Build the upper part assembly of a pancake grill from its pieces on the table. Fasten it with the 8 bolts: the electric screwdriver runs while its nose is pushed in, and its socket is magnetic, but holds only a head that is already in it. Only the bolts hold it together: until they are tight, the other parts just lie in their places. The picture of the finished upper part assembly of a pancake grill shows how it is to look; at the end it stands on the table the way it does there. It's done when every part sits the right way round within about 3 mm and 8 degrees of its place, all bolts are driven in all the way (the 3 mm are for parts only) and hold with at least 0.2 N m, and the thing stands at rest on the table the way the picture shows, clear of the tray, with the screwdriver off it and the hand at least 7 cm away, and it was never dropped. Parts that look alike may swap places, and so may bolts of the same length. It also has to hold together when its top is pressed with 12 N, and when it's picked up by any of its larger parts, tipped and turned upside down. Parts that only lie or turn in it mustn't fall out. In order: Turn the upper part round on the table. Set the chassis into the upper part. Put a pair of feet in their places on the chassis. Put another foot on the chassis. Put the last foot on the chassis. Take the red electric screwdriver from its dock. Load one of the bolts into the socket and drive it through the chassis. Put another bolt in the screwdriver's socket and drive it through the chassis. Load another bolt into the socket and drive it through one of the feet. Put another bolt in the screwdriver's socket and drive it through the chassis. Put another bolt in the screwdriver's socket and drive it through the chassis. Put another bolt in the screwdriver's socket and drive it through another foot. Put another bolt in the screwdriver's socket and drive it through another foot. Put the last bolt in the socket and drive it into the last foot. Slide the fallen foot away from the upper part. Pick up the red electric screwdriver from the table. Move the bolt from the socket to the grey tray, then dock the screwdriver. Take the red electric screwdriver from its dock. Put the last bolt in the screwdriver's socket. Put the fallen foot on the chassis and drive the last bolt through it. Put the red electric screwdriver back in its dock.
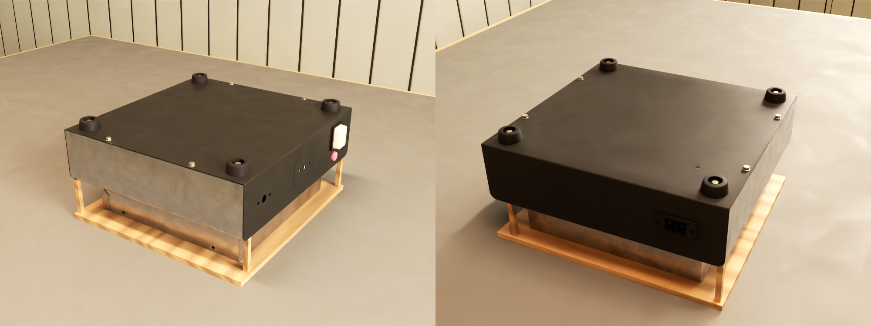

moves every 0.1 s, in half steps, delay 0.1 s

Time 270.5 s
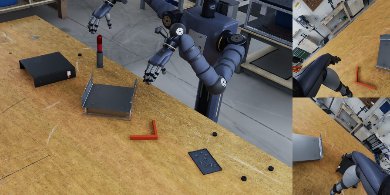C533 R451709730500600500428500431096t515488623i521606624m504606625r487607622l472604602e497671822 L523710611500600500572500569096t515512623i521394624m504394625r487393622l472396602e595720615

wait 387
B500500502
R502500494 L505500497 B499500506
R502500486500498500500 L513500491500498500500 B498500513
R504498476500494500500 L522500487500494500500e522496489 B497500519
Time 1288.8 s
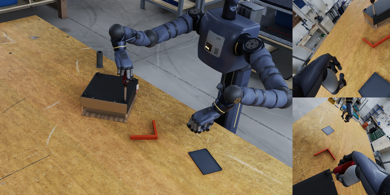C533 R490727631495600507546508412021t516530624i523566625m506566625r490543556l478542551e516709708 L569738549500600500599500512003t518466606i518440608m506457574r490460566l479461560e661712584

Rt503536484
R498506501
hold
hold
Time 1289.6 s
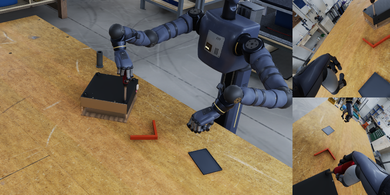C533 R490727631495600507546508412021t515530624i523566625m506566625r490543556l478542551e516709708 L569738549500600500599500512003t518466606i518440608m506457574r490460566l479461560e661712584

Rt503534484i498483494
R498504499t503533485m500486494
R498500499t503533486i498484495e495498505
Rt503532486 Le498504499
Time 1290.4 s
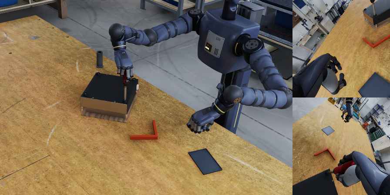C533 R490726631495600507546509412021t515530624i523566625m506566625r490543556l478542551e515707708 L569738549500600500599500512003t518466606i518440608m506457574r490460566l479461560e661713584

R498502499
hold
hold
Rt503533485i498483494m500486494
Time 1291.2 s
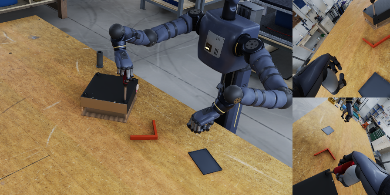C533 R490727631495600507546509411021t515530624i523566625m506566625r490543556l478542551e515708708 L569738549500600500599500512003t518466606i518440608m506457574r490460566l479461560e661713584

hold
R500510500
hold
R498508501
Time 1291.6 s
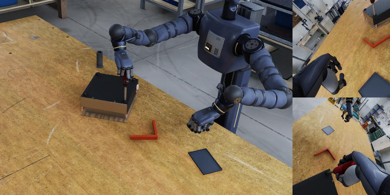C533 R490727631495600507546509412021t515530624i523566625m507566625r490543556l478542551e515708708 L569738549500600500599500512003t518466606i518440608m506457574r490460566l479461560e661713584

hold
hold
R498508499
hold
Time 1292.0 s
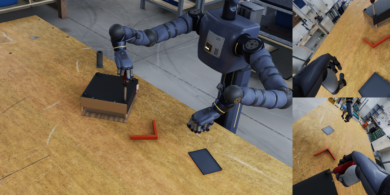C533 R490727631495600507546508412021t515530624i523566625m507566625r490543556l478542551e515708708 L569738549500600500599500512003t518466606i518440608m506457574r490460566l479461560e661713584

hold
hold
hold
hold
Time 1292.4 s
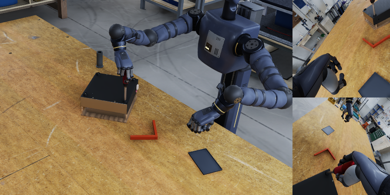C533 R490727631495600507546508412021t515530624i523566625m507566625r490543556l478542551e515708708 L569738549500600500599500512003t518466606i518440608m506457574r490460566l479461560e661713584

hold
hold
hold
hold
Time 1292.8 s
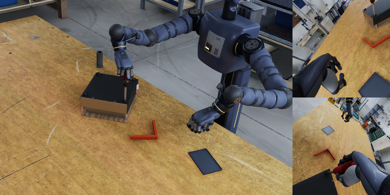C533 R490727631495600507546508412021t515530624i523566625m507566625r490543556l478542551e515708708 L569738549500600500599500512003t518466606i518440608m506457574r490460566l479461560e661713584

hold
hold
hold
hold
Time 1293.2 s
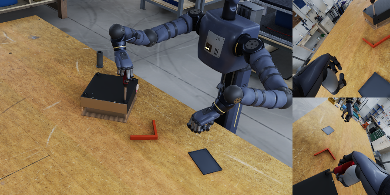C533 R490727631495600507546509412021t515530624i523566625m507566625r490543556l478542551e515708708 L569738549500600500599500512003t518466606i518440608m506457574r490460566l479461560e661713584

hold
hold
R498506499i498483494
R498504501t504533485i498484494
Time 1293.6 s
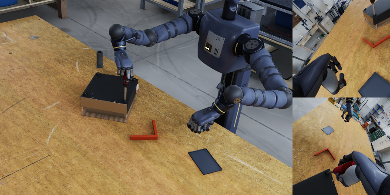C533 R490727631495600507546508412021t515530624i523566625m507566625r490543556l478542551e515708708 L569738549500600500599500512003t518466606i518440608m506457574r490460566l479461560e661713584

R499502502t504533486i498484495m499486495
R499502502t504532486i497485495
R500502500
hold
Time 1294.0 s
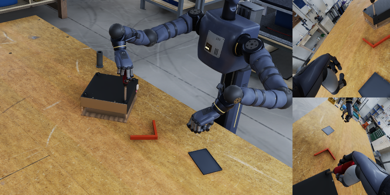C533 R490726631495600507546509412021t515530624i523566625m506566625r490543556l478542551e515708708 L569738549500600500599500512003t518466606i518440608m506457574r490460566l479461560e661713584

Rt504531487
hold
hold
hold
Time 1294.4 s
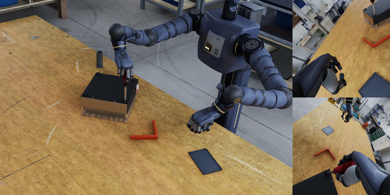C533 R490726631495600507546509411021t515529624i523566625m506566625r490543556l478542551e515708708 L569738549500600500599500512003t518466606i518440608m506457574r490460566l479461560e661713584

hold
Rt504534485i498484495m500486494
R498506499t504535484i498483494m500485493
R498510499t504536483i498482494
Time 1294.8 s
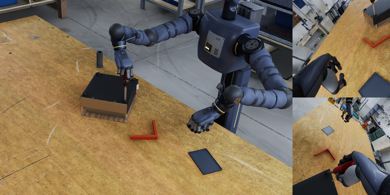C533 R490726631495600507546509411021t515530624i523566625m506566625r490543556l478542551e515708708 L569738549500600500599500512003t518466606i518440608m506457574r490460566l479461560e661713584

R500512500
hold
R498510501
Rm499484493
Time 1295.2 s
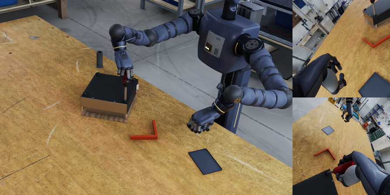C533 R490727631495600507546508412021t515530624i524566625m507566625r490543556l478542551e515708708 L569738549500600500599500512003t518466606i518440608m506457574r490460566l479461560e661713584

hold
hold
R498508499t505536483
hold
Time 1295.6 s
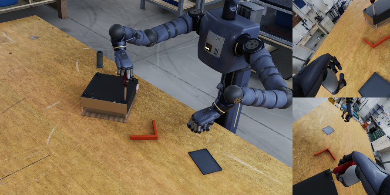C533 R490727631495600507546508412021t515530624i524566625m506566625r490543556l478542551e515708708 L569738549500600500599500512003t518466606i518440608m506457574r490460566l479461560e661713584

hold
hold
Re508512492
hold
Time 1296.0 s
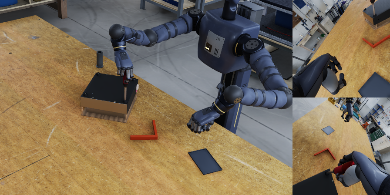C533 R489727631495600507546509412021t515530624i524566625m506566625r490543556l478542551e515708708 L569738549500600500599500512003t518466606i518440608m506457574r490460566l479461560e661713584

R500508500
hold
hold
hold
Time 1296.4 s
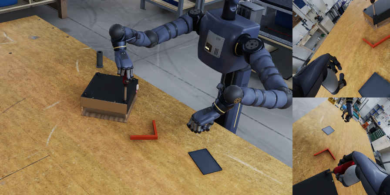C533 R490727631495600507546509412021t515530624i524566625m506566625r490543556l478542551e516709707 L569738549500600500599500512003t518466606i518440608m506457574r490460566l479461560e661713584

hold
R498506499
hold
hold
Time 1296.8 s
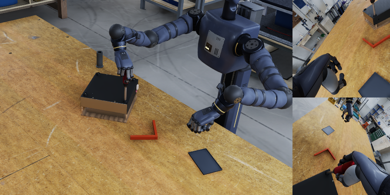C533 R490727631495600507546509412021t515530624i524566625m506566625r490543556l478542551e516709707 L569738549500600500599500512003t518466606i518440608m506457574r490460566l479461560e661713584

R498508501
hold
hold
hold
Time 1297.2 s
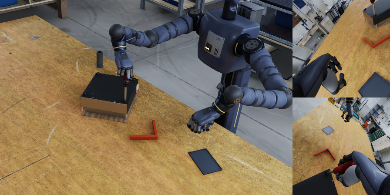C533 R490727631495600507546508412021t515530624i524566625m506566625r490543556l478542551e516709707 L569738549500600500599500512003t518466606i518440608m506457574r490460566l479461560e661713584

hold
hold
hold
hold
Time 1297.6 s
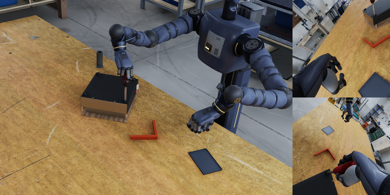C533 R490727631495600507546508412021t515530624i524566625m506566625r490543556l478542551e516709707 L569738549500600500599500512003t518466606i518440608m506457574r490460566l479461560e661713584

hold
hold
hold
hold
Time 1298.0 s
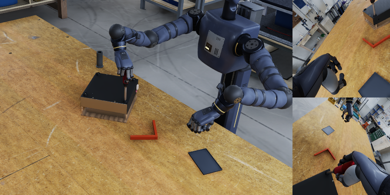C533 R490727631495600507546508412021t515530624i524566625m506566625r490543556l478542551e516709707 L569738549500600500599500512003t518466606i518440608m506457574r490460566l479461560e661713584

hold
hold
hold
hold
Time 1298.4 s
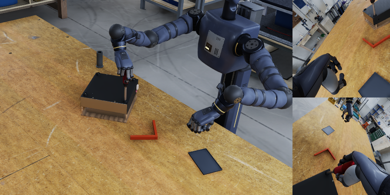C533 R490727631495600507546508412021t515530624i524566625m506566625r490543556l478542551e516709707 L569738549500600500599500512003t518466606i518440608m506457574r490460566l479461560e661713584

hold
hold
Rt504534485i498483494m500485494
R498502499t504531487i498485495m500487495
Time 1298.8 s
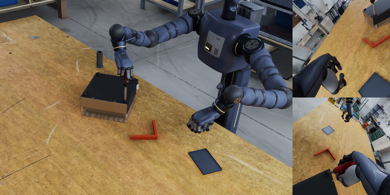C533 R490727631495600507546508412021t515530624i524566625m506566625r490543556l478542551e516709707 L569738549500600500599500512003t518466606i518440608m506457574r490460566l479461560e661713584

R498500499t504528489i498486496m500488496e495496505
R498498501t503527489i497488496m499489496 Le500500500
R497498503t503526490m499490496
R499498502t503525491
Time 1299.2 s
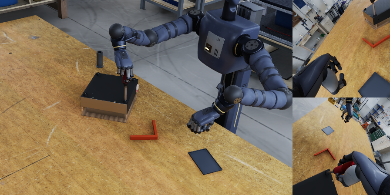C533 R489726631495600507546509412021t516530624i523566625m506566625r490543556l478542551e516708708 L569738549500600500599500512003t518466606i518440608m506457574r490460566l479461560e661713584

Rt503524491i499488496
Rt502523492i499488497m500491497
hold
Ri498489497
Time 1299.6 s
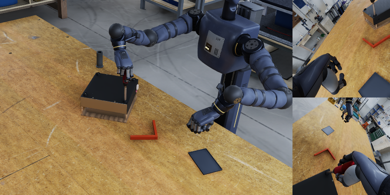C533 R489726631495600507546509411022t516529624i524566625m506566625r490543556l478542551e516708708 L569738549500600500599500512003t518466606i518440608m506457574r490460566l479461560e661713584

Rt502523492
hold
hold
hold
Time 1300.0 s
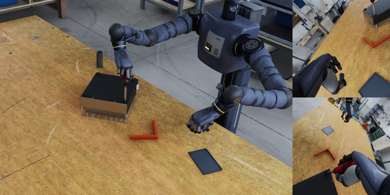C533 R489726631495600507546509411022t516529624i523566625m506566625r490543556l478542551e516708708 L569738549500600500599500512003t518466606i518440608m506457574r490460566l479461560e661713584

hold
hold
hold
hold
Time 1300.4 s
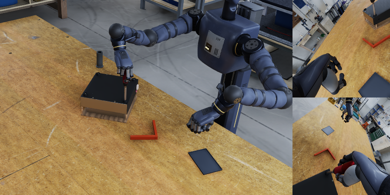C533 R489726631495600507546509411022t516529624i523566625m506566625r490543556l478542551e516708708 L569738549500600500599500512003t518466606i518440608m506457574r490460566l479461560e661713584

Rt502522492
hold
Rm501491497
hold
Rt501522492
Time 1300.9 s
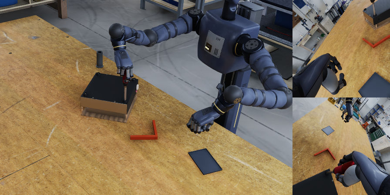C533 R489726631495600507546509411022t516529624i523566625m506566625r490543556l478542551e516708708 L569738549500600500599500512003t518466606i518440608m506457574r490460566l479461560e661713584

hold
hold
hold
hold
